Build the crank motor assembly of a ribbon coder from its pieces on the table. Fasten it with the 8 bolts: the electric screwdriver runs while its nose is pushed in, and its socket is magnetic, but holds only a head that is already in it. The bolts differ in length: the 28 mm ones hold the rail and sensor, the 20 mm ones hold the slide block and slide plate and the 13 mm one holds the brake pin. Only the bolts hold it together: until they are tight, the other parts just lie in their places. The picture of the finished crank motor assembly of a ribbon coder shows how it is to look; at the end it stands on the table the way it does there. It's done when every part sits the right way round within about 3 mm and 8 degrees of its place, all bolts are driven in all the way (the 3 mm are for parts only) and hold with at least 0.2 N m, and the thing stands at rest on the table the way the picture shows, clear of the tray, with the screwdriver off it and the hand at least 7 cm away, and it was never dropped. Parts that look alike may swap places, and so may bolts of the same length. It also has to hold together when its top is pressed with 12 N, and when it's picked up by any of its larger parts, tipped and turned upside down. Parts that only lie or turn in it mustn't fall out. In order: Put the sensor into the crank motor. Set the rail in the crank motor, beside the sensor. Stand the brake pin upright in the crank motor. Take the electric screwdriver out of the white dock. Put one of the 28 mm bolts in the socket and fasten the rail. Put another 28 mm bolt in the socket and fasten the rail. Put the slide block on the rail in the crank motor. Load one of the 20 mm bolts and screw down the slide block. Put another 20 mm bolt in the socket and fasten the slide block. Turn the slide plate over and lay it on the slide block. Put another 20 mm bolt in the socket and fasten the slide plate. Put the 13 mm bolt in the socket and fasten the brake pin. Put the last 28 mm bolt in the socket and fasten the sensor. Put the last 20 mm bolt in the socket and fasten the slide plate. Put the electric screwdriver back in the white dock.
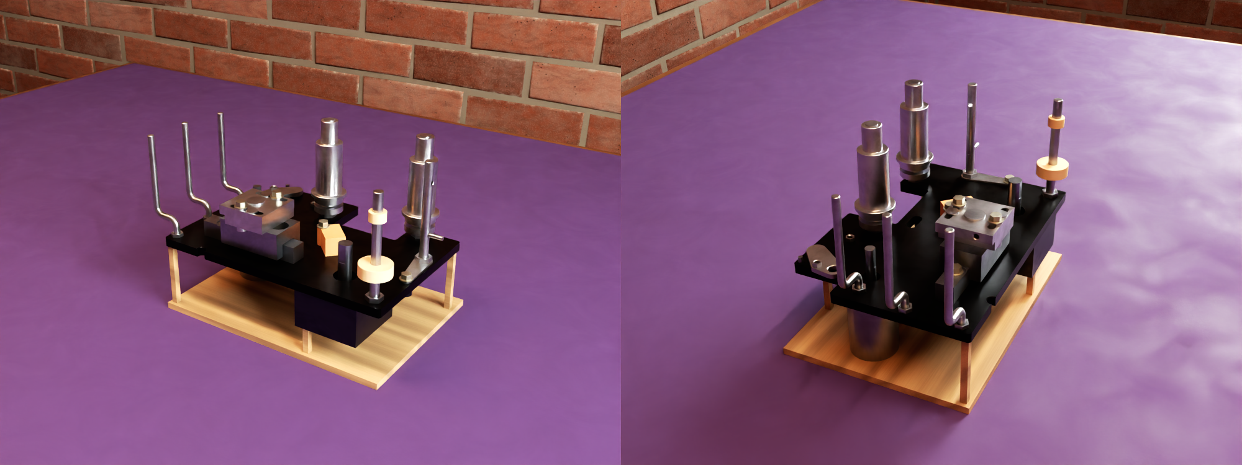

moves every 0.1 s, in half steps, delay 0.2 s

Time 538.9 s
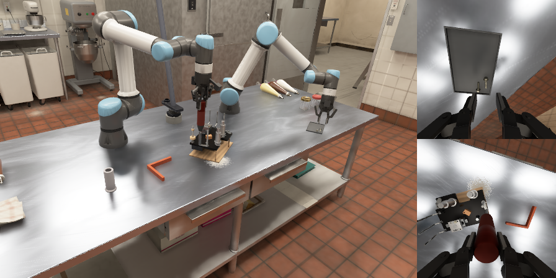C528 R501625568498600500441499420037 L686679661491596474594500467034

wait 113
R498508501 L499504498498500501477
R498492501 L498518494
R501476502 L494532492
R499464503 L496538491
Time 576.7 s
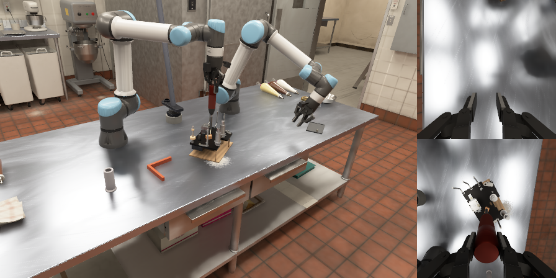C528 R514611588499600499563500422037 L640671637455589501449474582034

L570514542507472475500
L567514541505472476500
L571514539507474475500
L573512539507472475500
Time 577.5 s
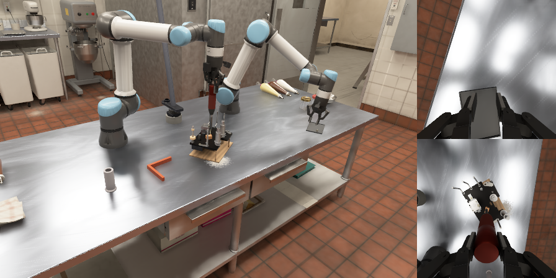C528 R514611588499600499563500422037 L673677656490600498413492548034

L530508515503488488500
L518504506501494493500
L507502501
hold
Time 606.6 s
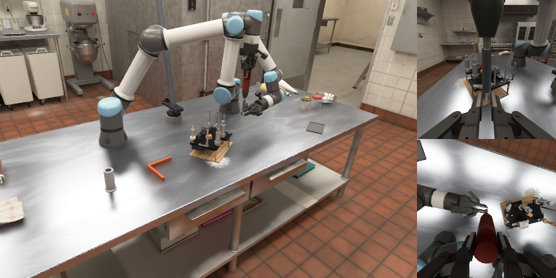C528 R559603630498600499441498420037 L560658631423517439438500578018

hold
R500498500
hold
hold
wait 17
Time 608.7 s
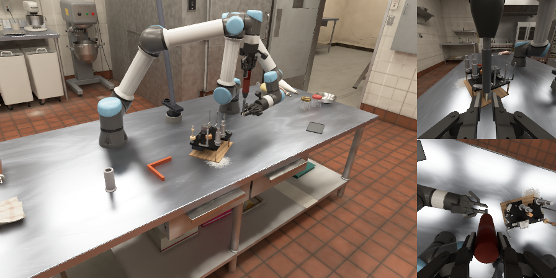C528 R559603630498600499441498420037 L560658631423517439438500578018

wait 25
R499496498 L503500503
R491490484 L516496513
R481484465 L532492523502500499540
R470478445 L535490526506500493540
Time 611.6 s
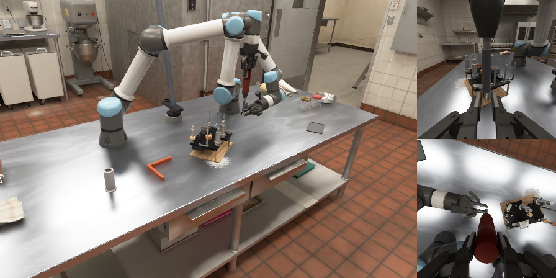C528 R559603629498600499441498420037 L561658631423517439438500578018

R462476431 L532486523512500486540
R456472421 L528482519517500478526
R449470422 L524478516520502474500
R439474428 L521474513522502471500
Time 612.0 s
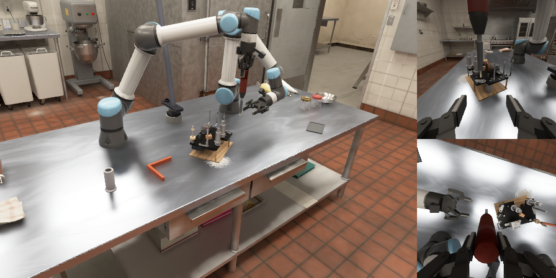C528 R552598616498600500441499420037 L568655637425526440437499578080

R429484441 L517474510522500471500
R418494461 L517474510522500471500
R410500484 L517474510523500473500
R407508501 L520474511523500473500
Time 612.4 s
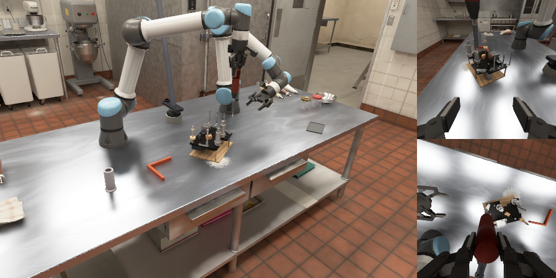C528 R540595603498600500440499420037 L572650639431547445438500578085

R409514511 L520474511522502471500
R417516514 L520474511522502471500
R429514511 L517474510522500471500
R447518509 L520474511522500471500
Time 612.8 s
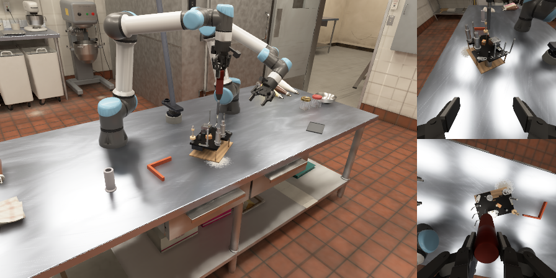C528 R520597602499600499441499420037 L577645642443569456438499579085

R465520509 L521474513522500471500
R476522506 L521474513522500471500
R488520503 L520474511521500472500
R494516502 L522472510522500471500
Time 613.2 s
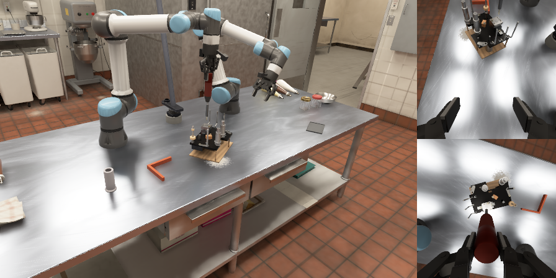C528 R508602604498600499441498420037 L581639644460586469438499579085

R498510501 L522472510522500471500
R500506500 L520474511521500474500
R500504500 L518474512521500474500
R498502501 L515478511519500479500
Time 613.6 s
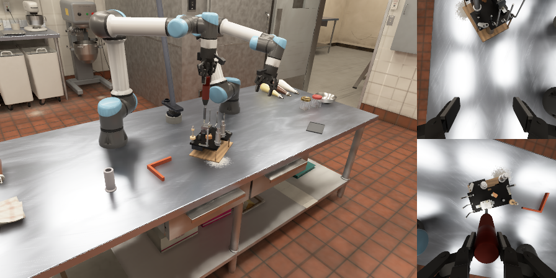C528 R506606604498600499441498420037 L586632647482597486438500578085

R498500501 L514484507514500483500
L510490504510500487500
L504492505507502491500
hold
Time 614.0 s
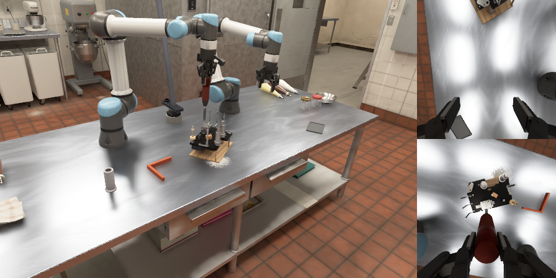C528 R506607604498600499441498420037 L590628649497600498438500578085

hold
hold
hold
hold
hold
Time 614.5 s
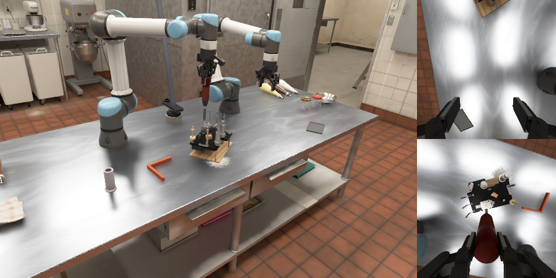C528 R506607604498600499441498420037 L590627650500600500438500579085

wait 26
R498498501
R498500501
R500502500
R500502500
R500504500
R500506500
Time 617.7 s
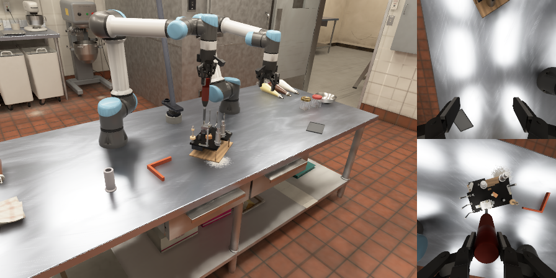C528 R505608604498600499441498420037 L590627650500600500438500579085

R500504500
hold
hold
hold
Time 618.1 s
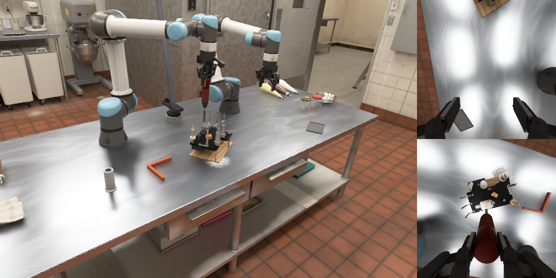C528 R505609604498600499441498420037 L590627650500600500438500579085

hold
hold
R500502500
R500508500
R500512500
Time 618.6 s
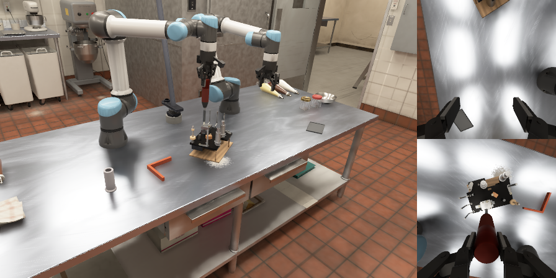C528 R505609604498600499441498420037 L590627650500600500438500579085

R500512500
R500510500
R500510500
R500510500
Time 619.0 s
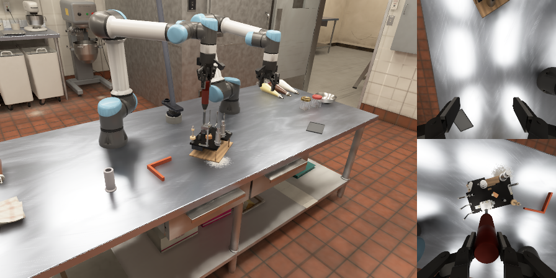C528 R505612604498600499441498420037 L590627650500600500438500579085

R500508500
hold
R498510501
hold
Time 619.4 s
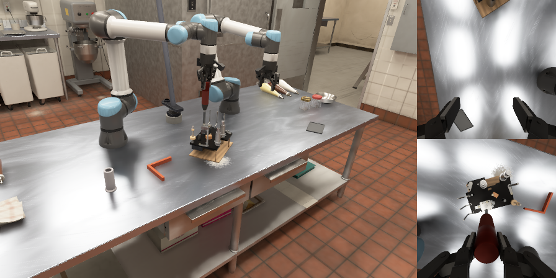C528 R505612604498600499441498420037 L590627650500600500438500579085

R500508500
R500510500
hold
hold
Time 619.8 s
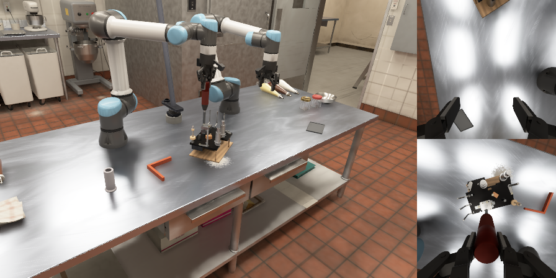C528 R505613604498600499441498420037 L590627650500600500438500579085

R500510500
hold
R500510500
hold
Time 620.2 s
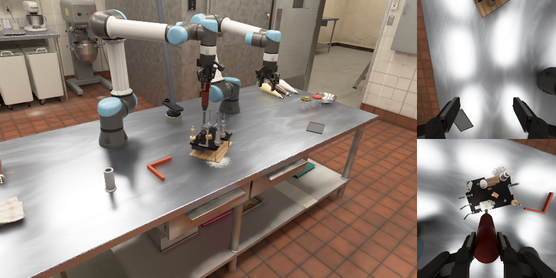C528 R505613604498600499441498420037 L590627650500600500438500579085

R498510501
hold
R500510500
R500510500
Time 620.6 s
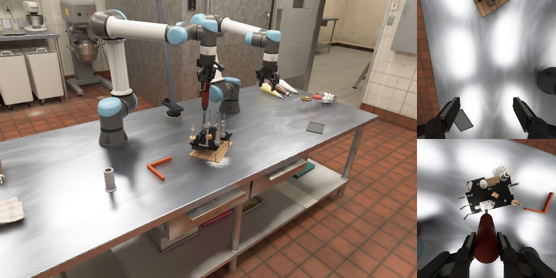C528 R505613604498600499441498420037 L590627650500600500438500579085

hold
hold
R500510500
hold
